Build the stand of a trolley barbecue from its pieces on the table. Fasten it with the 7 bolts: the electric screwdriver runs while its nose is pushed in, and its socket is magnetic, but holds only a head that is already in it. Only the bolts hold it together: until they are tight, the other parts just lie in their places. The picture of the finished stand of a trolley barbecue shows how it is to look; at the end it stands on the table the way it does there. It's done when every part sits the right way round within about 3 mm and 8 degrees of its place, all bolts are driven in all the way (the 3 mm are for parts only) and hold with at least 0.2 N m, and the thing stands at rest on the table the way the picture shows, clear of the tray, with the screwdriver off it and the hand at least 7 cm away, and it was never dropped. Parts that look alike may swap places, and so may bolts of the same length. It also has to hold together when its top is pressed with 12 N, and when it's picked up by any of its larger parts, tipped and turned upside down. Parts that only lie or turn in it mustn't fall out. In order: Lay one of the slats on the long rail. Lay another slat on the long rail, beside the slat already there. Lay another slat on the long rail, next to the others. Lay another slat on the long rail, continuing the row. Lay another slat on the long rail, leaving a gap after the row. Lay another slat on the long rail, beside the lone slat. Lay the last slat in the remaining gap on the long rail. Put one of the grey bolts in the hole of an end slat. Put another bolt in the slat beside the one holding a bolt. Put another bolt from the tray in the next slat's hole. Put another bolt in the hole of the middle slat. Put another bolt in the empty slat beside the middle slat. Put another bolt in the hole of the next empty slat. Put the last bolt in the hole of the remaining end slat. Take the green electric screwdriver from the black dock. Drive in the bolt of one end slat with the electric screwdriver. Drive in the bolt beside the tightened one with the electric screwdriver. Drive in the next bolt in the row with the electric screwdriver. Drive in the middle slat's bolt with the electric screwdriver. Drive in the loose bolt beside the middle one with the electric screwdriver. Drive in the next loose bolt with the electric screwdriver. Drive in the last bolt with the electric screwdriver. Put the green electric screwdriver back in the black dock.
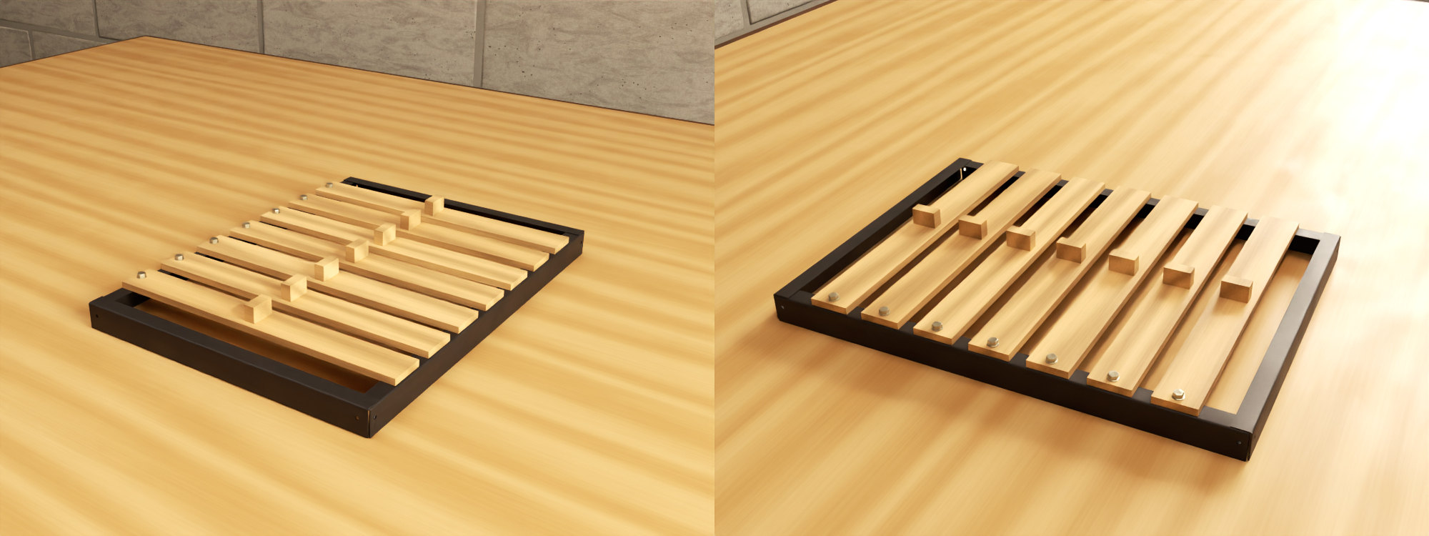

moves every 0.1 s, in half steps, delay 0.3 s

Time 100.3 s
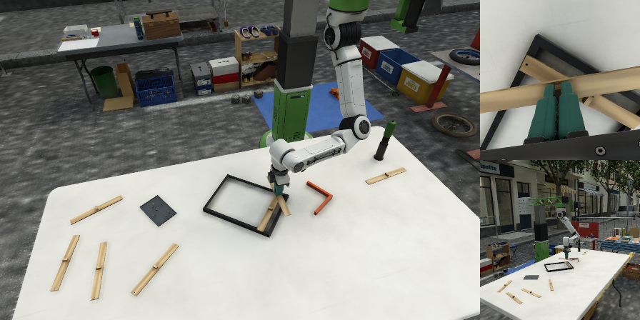C543 R531738454500600500520500402007e607678486

R464532483499548502500
R482534490500526500500
R493530496500510500500
R498524499
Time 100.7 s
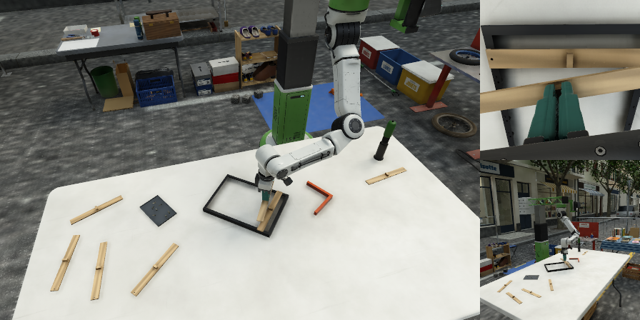C543 R518741448500600500468500405007e596670476

R500518500
R502510501
hold
hold
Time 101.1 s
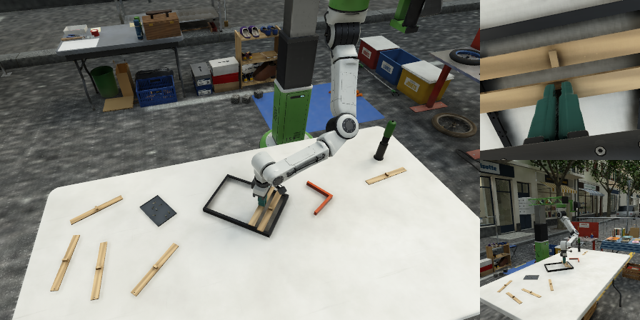C543 R516747447500600500456500410007e591670476

hold
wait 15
R500500497502500501500
hold
R500502500
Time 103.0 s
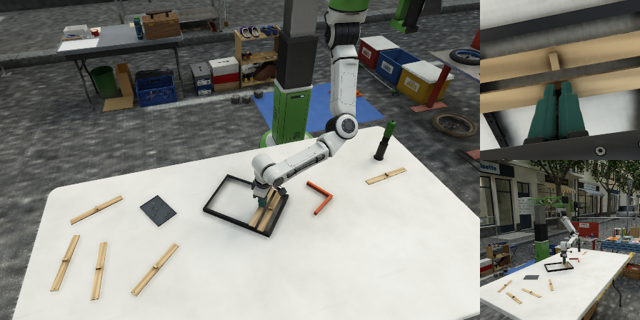C543 R516749447500600500457500410007e591670477

R499504502
R499504502
R500504500
hold
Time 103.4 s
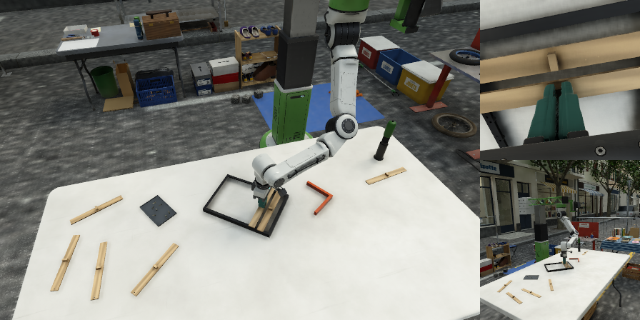C543 R516749447499600501457500410007e591670477

R502502501
R499504502
R499504502
R500500500
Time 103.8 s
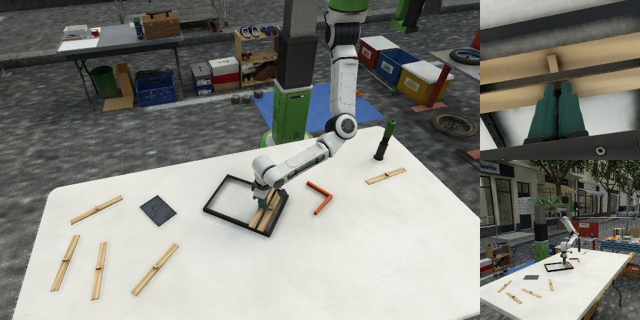C543 R516750447499600501457500410007e591671477

R500498500
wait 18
R499500502500500500517
hold
hold
hold
hold
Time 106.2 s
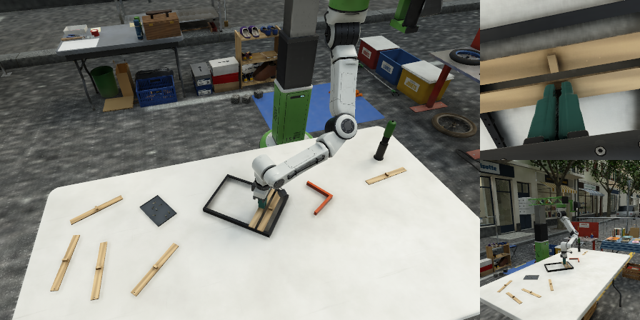C543 R516750447500600501456500410007e591671477

hold
hold
hold
hold
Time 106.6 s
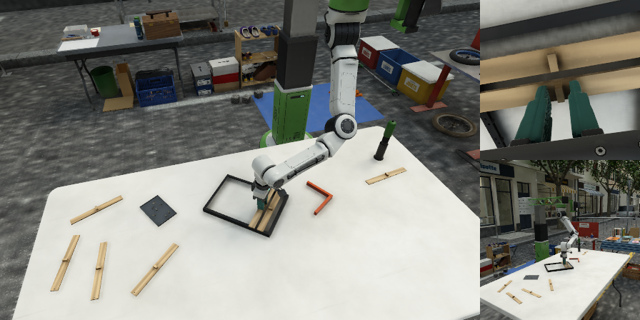C543 R516750447500600501456500410024e590671477

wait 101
R502492501
R504482501
R520472504500502500500
R544462510500506500500
R570464519500510500500
R588478529500512500500
